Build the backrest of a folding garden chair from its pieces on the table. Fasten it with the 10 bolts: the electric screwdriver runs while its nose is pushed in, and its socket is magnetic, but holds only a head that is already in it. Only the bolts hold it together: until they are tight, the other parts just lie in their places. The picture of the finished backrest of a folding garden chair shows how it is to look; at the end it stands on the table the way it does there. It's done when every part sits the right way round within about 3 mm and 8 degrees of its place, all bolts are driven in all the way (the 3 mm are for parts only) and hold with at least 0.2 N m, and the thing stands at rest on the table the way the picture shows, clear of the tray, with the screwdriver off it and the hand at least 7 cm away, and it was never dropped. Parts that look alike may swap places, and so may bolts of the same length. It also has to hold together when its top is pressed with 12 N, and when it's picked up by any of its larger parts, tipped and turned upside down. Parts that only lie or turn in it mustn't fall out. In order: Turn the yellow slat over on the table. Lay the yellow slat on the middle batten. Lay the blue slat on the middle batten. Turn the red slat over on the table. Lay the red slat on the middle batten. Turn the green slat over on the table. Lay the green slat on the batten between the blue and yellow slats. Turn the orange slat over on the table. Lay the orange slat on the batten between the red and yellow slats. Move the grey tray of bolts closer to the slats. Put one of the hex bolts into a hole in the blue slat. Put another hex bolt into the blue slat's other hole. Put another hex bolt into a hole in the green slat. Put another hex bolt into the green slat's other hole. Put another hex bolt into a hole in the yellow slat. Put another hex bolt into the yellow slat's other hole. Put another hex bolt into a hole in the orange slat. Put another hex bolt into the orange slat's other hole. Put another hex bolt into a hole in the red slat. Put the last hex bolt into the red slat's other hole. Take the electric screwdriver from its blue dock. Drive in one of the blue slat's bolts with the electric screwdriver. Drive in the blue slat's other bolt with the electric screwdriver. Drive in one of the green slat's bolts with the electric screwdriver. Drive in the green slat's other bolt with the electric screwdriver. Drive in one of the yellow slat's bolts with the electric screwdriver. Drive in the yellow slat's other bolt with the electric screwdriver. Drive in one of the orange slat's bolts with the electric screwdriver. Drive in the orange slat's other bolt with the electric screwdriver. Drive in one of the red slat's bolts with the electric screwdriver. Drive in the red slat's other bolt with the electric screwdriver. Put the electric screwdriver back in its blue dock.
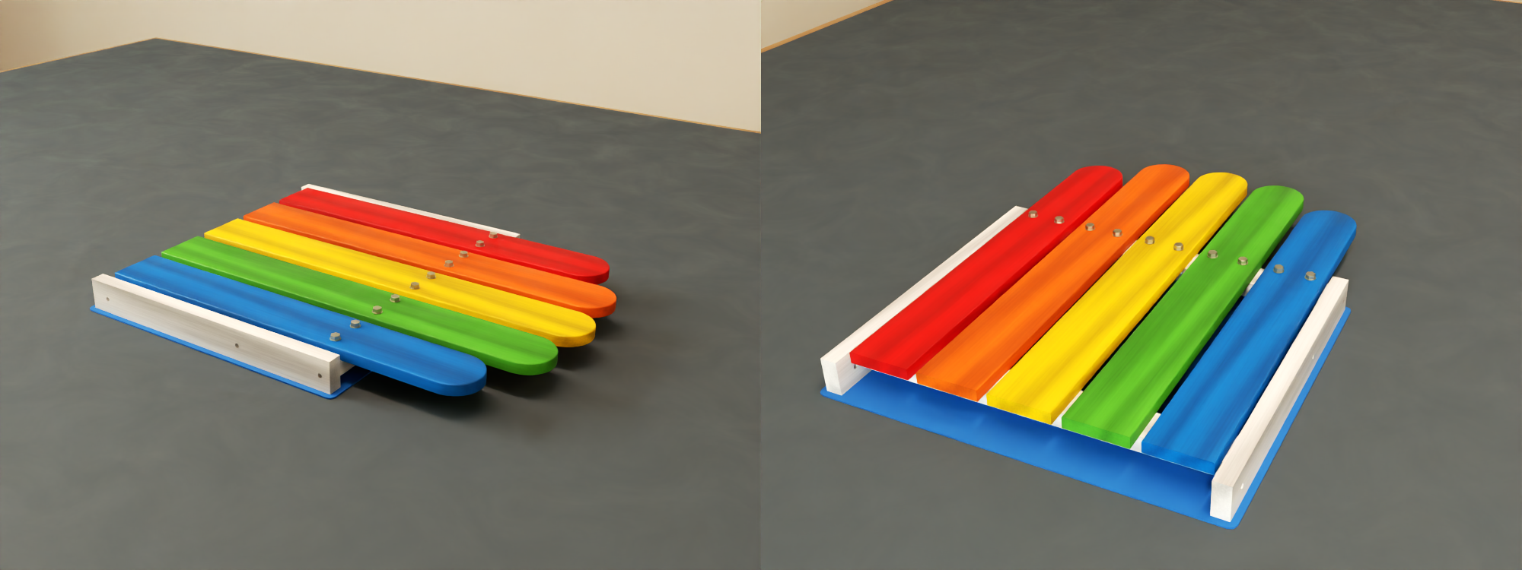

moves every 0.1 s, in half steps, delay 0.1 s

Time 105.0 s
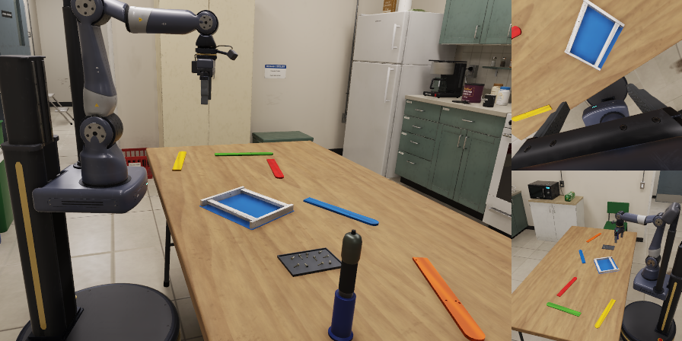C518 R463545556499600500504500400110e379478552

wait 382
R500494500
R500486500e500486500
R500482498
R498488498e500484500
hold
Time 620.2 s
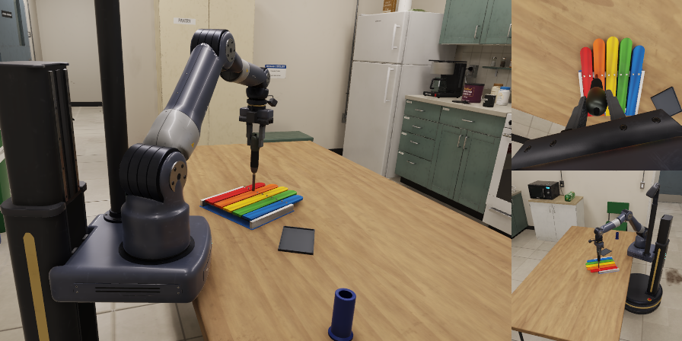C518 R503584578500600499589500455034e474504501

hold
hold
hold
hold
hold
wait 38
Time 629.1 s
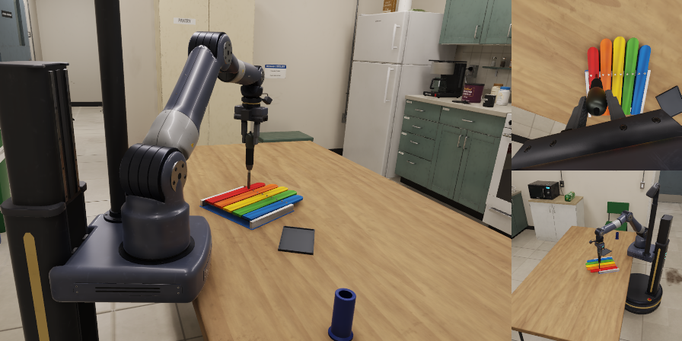C518 R499583582500600499589499454034e472506504

hold
R500510498
hold
hold
hold
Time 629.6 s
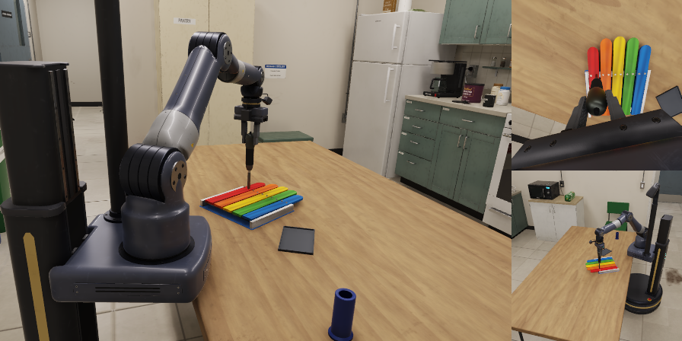C518 R499584582500600499589499454034e472506504

R499510496
hold
hold
R500510498
hold
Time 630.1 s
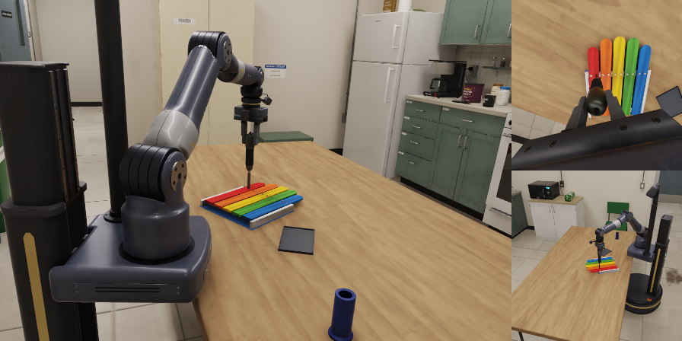C518 R498584581501600500589499454034e472506503

hold
hold
hold
R500510498
hold
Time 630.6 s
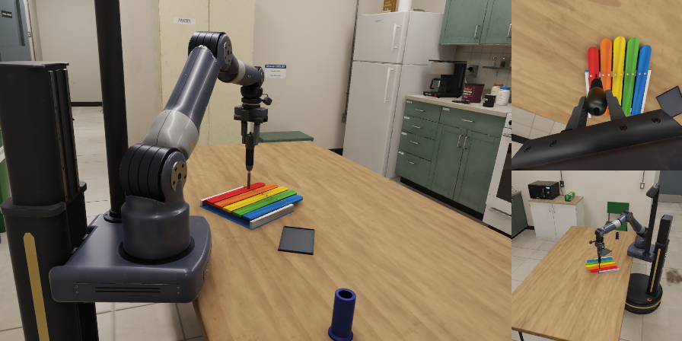C518 R499584581500600499589499454034e472506504

R498510498
hold
R500510498
R500510498
hold
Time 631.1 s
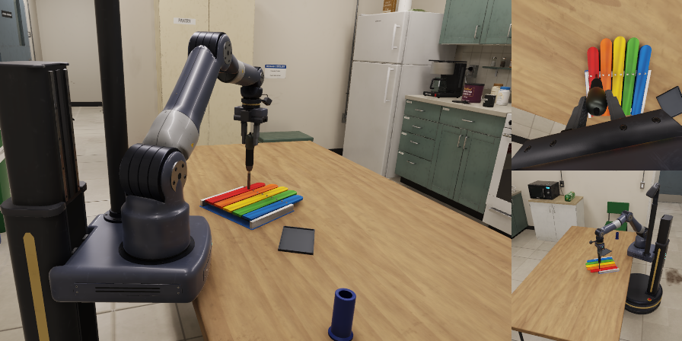C518 R498584582501600499589499454034e472506504

hold
R500510498
hold
hold
hold
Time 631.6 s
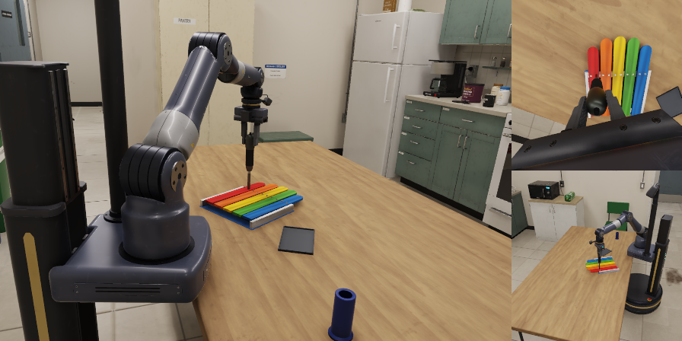C518 R499584582500600499589499455034e472506504

R498510498
hold
hold
R500512498
hold
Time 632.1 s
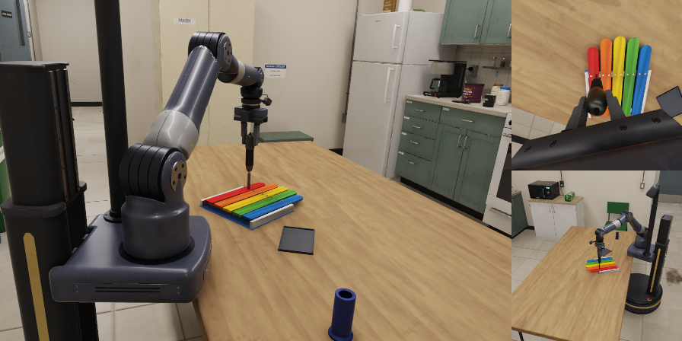C518 R498584582501600499589499454034e472506504

R500510498
hold
hold
hold
hold
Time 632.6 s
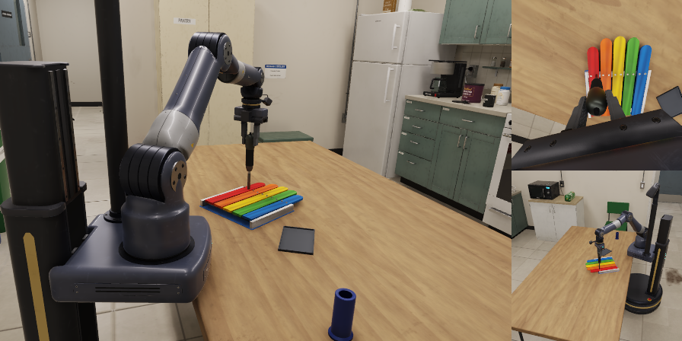C518 R499584582500600499589499454034e472506504

hold
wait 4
R498506498
R498498498
R498488498
R496480501
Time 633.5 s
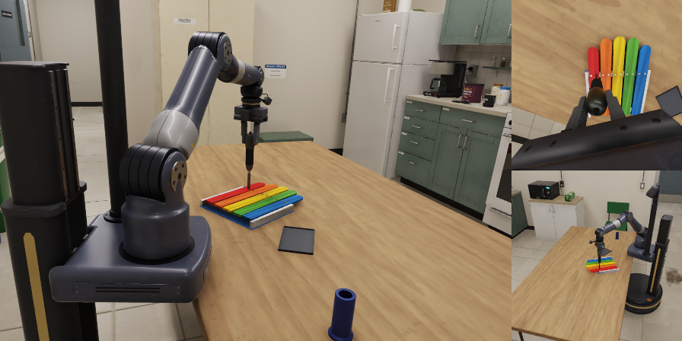C518 R498583582501600499589499454034e472506504

R487478508
R479484515
R482496513
R489500506
R496500501
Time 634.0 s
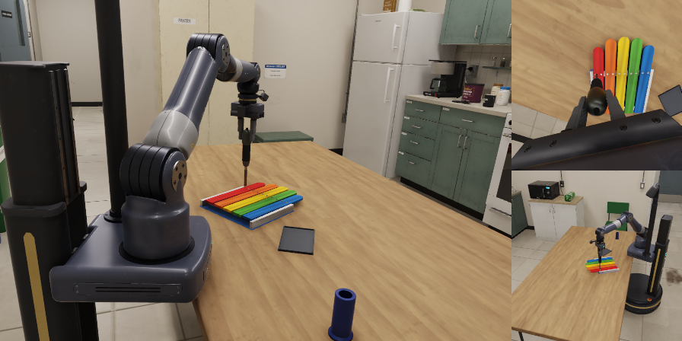C518 R495581585500600499589499454034e470507505

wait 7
R498498498
hold
R498500498
R499502496
R498506498
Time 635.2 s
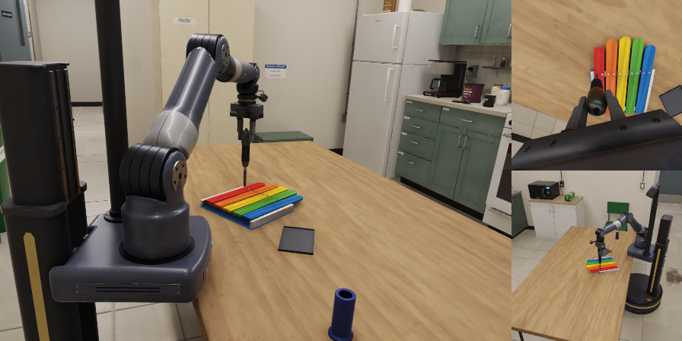C518 R495582585500600499589499454034e470507505

R500508498
R500508498
hold
hold
hold
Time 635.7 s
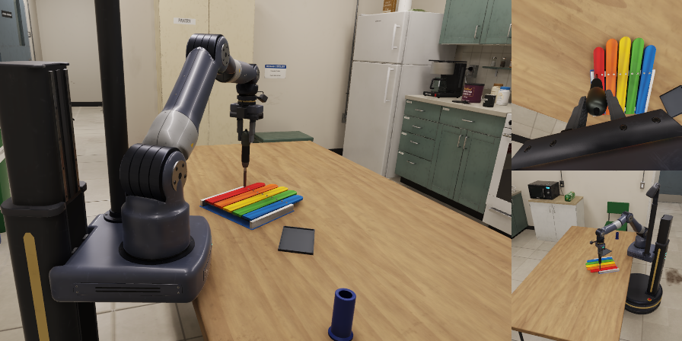C518 R495582585501600500589499454034e470507505

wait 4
R500504498
R500506498
R500508498
R498508498
R498508498
R500508498
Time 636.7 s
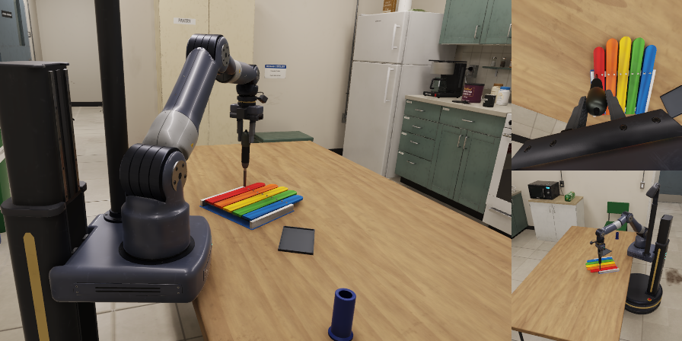C518 R495583585501600500589499454034e470507506

R500508498
R500508498
hold
R500510498
hold
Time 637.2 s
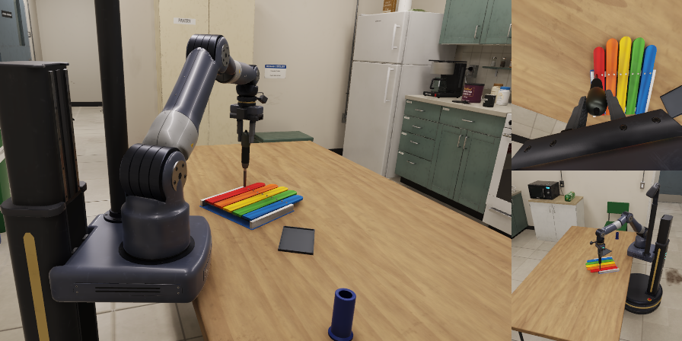C518 R495583585501600499589499454034e470507506

hold
hold
hold
R500510498
hold
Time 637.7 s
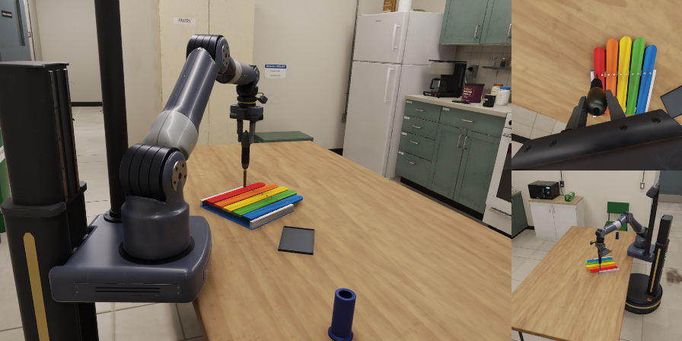C518 R495583585501600499589499454034e470507506

hold
hold
hold
R500510498
hold
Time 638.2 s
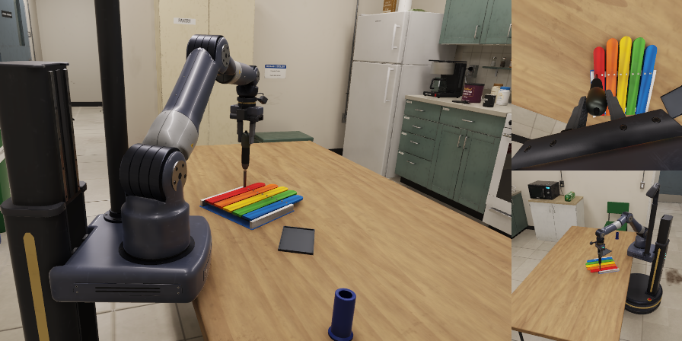C518 R495584585501600499589499454034e470508506

hold
hold
hold
R498510498
hold
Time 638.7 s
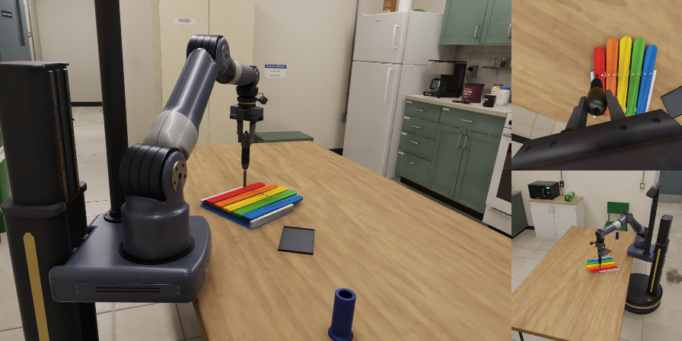C518 R495584585500600499589499454034e470508506

hold
hold
hold
hold
R500510498
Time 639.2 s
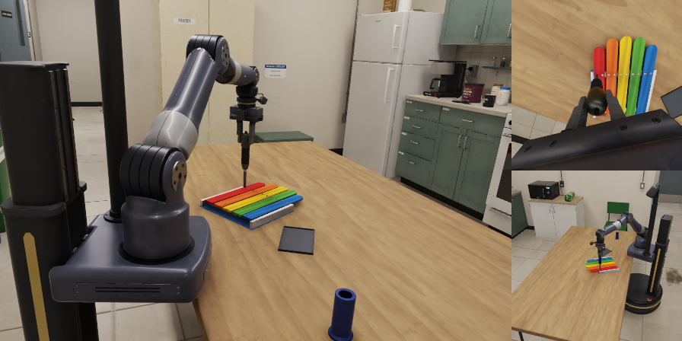C518 R495584585501600499589499454034e470508506

hold
hold
hold
hold
hold
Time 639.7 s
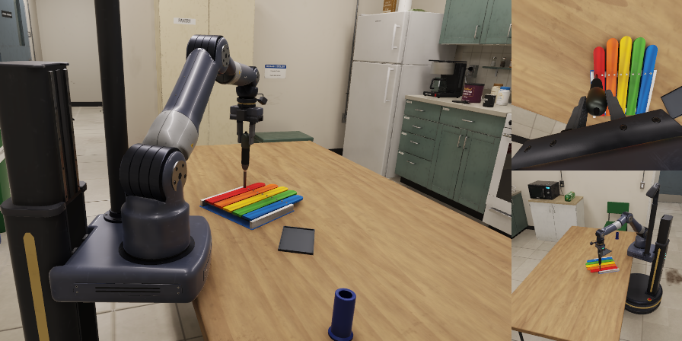C518 R495584585501600499589499454034e470508506

R500510498
hold
hold
hold
hold
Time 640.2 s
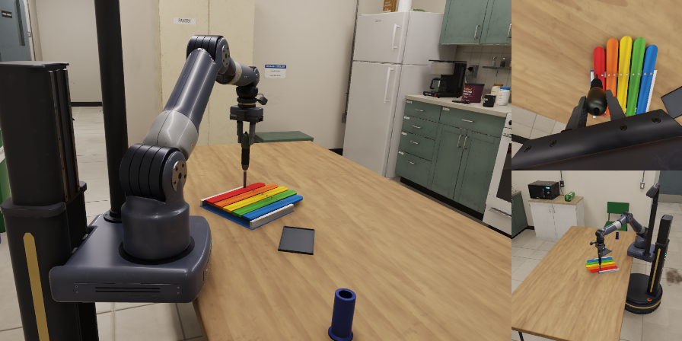C518 R495584585501600499589499455034e470508506

R500510498
hold
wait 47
R498508498
R498502498
R500490498
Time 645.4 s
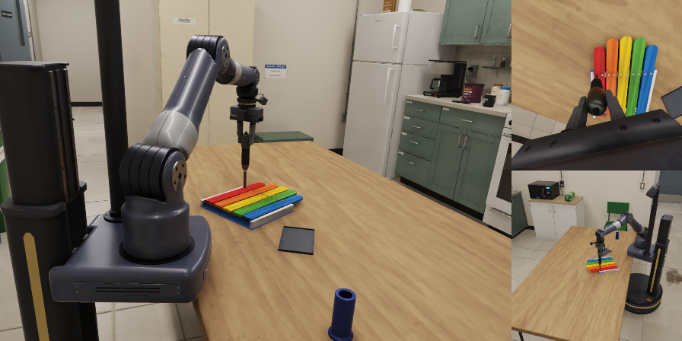C518 R495584585501600499589499454034e470508506

R501476496
R504462488500502500500
R506446475500506500500
R513454454500510500500
R519464432500516500500
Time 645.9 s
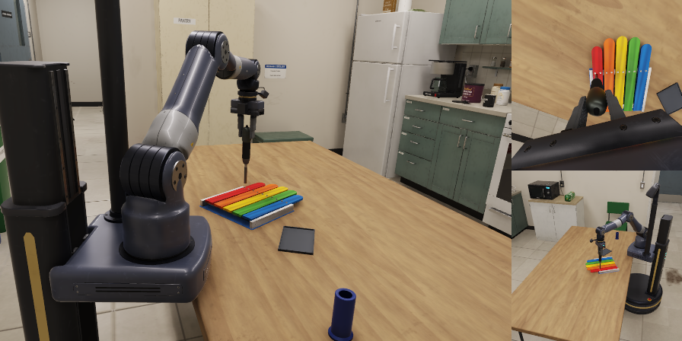C518 R495577583500600499588499452034e470504503

R525474415500520500500
R529480403500524500500
R529484395500526500500
R527486395500526500500
R529486395500526500500
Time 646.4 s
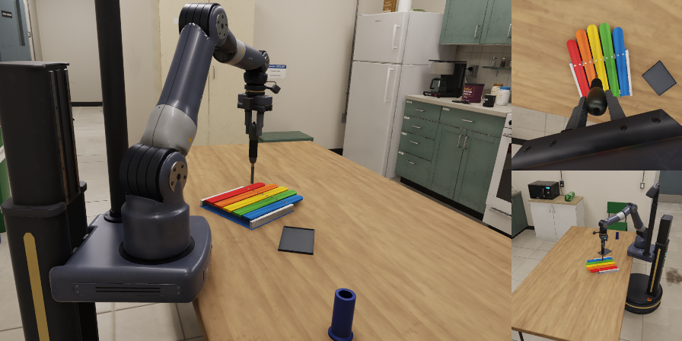C518 R502571560500600500577500436034e469490484

R529484395498526500500
R529484395498526500500
R531486395500526500500
R531486395500524500500
R531486395498524500500
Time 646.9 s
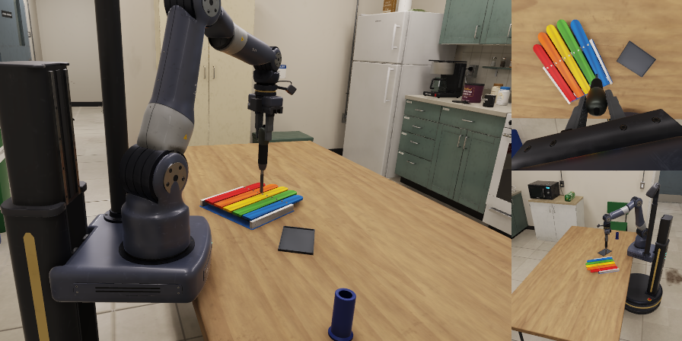C518 R510568531500600500559500419034e466480464

R533486396498526500500
R533486396500526500500
R531486395500526500500
R531488395498526500500
R530488397498526500500
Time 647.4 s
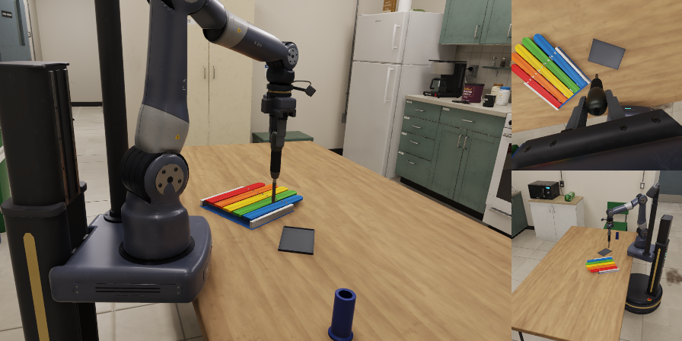C518 R518565503500600500538500407034e460476449

R531488395500526500500
R531486392500526500500
R531486395498524500500
R532486398498524500500
R533486396498526500500
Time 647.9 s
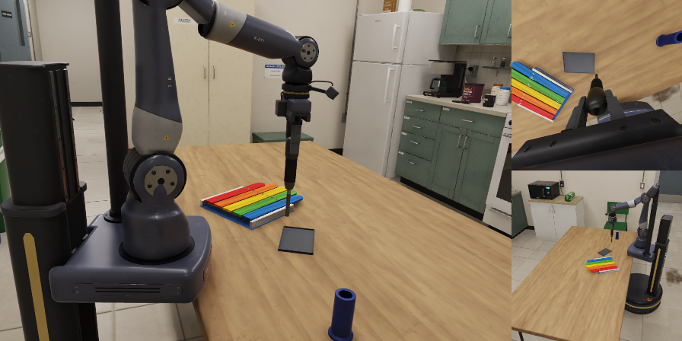C518 R526562474499600500514500401034e454475441

R533486396498526498500
R532486398498526498500
R532486398500526500500
R532486398500524500500
R534484398498524500500
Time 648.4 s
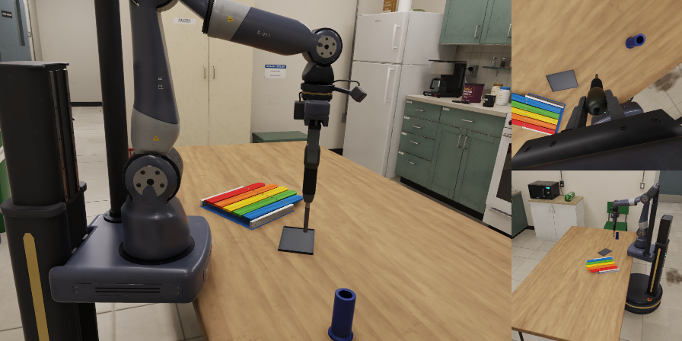C518 R534559447500600500489500401034e454475440

R532486400498526500500
R533488396498524500500
R533490396498520500500
R532494400500514500500
R526504409500508500500
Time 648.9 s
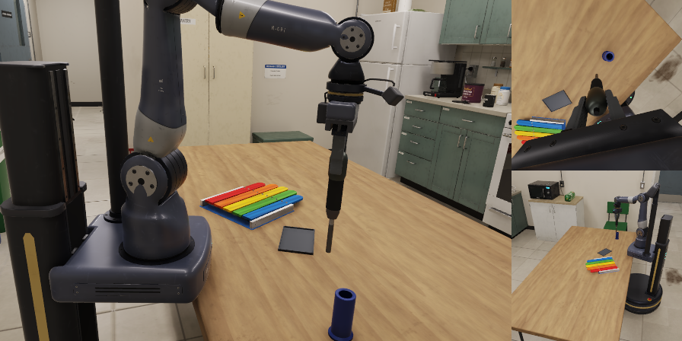C518 R543556419500600500467500405034e463476436

R521518430
R516534450
R510548473
R504560488
R500564498
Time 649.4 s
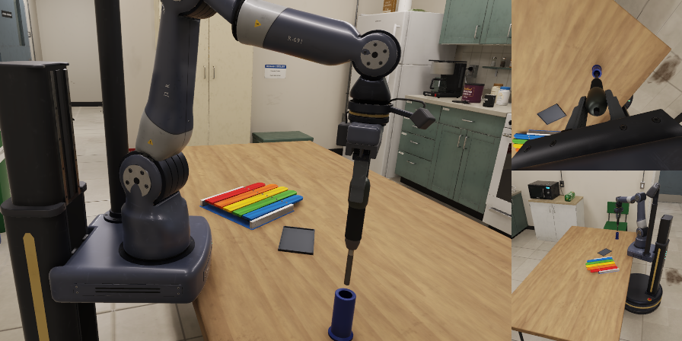C518 R548564402500600500464500407034e472479431

R498564502
R498558502
R498552500
R498536500
R498520500
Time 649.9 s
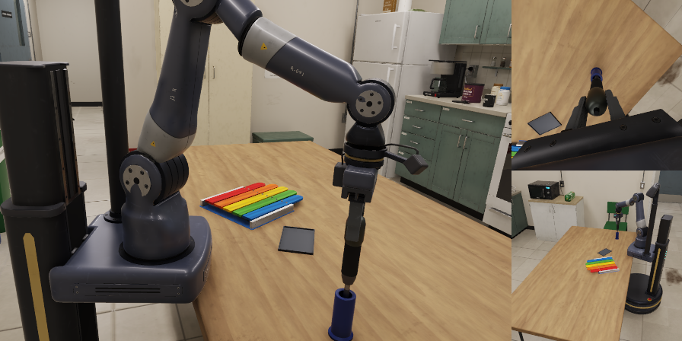C518 R548581402500600500464500407034e479481428

R498508500
hold
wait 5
R498498502
R498502502
R498504502
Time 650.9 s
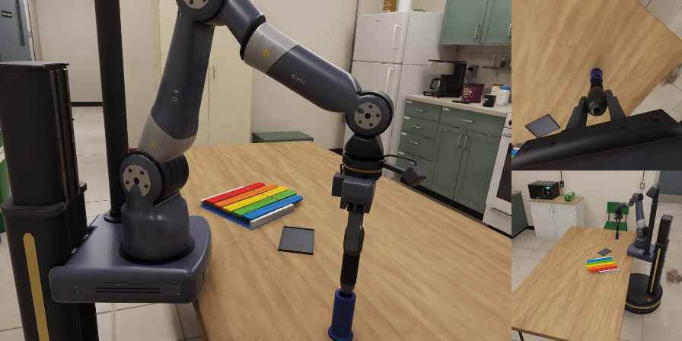C518 R548584402500600500464500407034e480481428

R496504501
R496506501
R498506502
R500504500
R500504500
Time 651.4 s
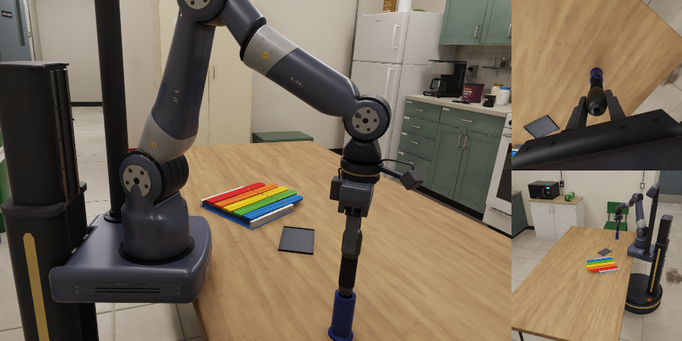C518 R547586402500600500464500407034e481482427

R498506500
R498508500
R498506500
R498502500
hold
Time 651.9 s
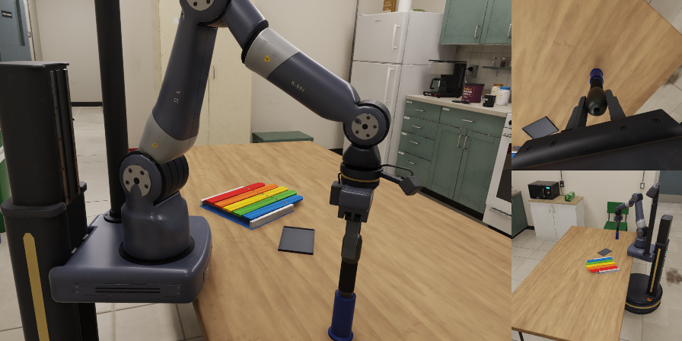C518 R547589402500600500464500407034e482482427

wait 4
R498502500500500502528
hold
hold
R500498500
hold
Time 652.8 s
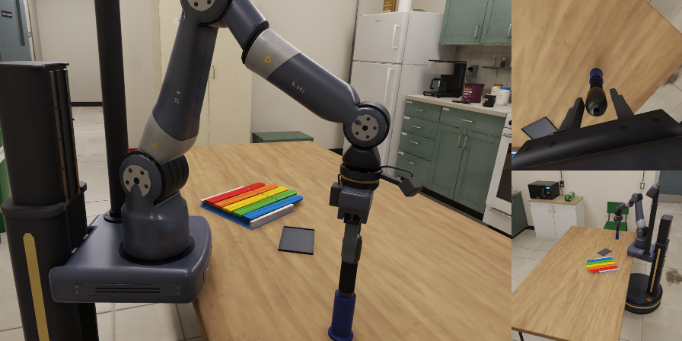C518 R547589402499600500464499407054e482482427

hold
R498496500
R498488500
R498478500
R498466500
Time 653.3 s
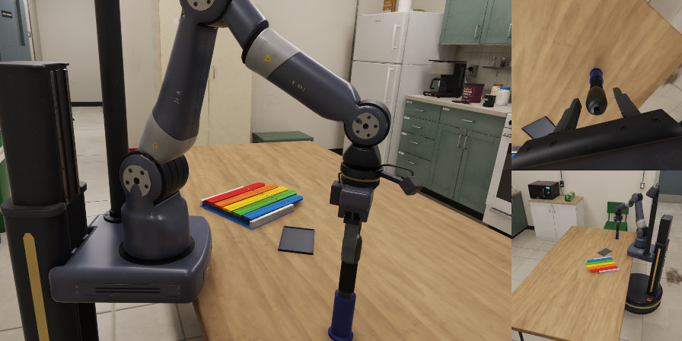C518 R547588402499600500464499407062e482482427

R498452500
R500440500
R500436500
R500436500
R498440500
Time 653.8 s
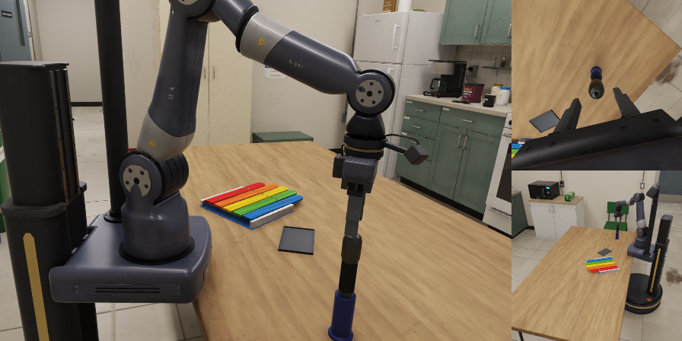C518 R547574402499600499464499407062e476480430

R498448498
R498462498
R500474500
R500486502
R500494500
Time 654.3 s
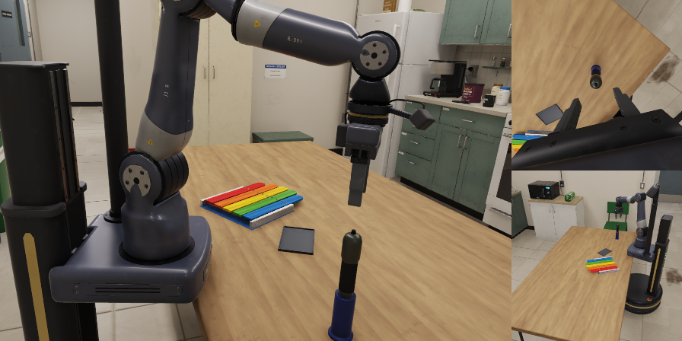C518 R547562402499600500464499407062e472478431

hold
hold
hold
hold
hold
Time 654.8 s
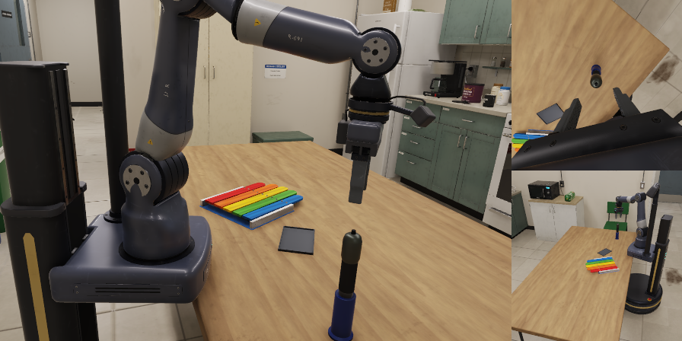C518 R547561402499600500464499407062e472478431

hold
hold
hold
hold
hold
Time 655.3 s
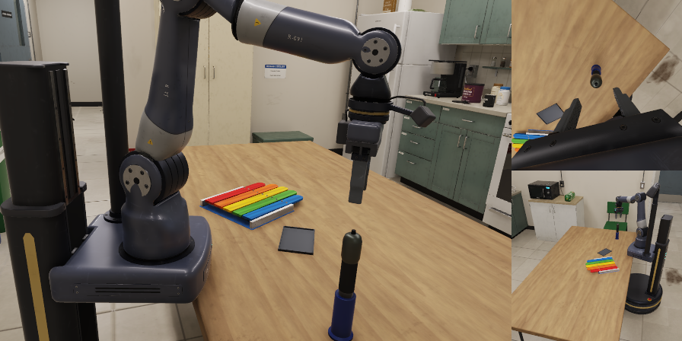C518 R547561402499600500464499407062e472478431

done
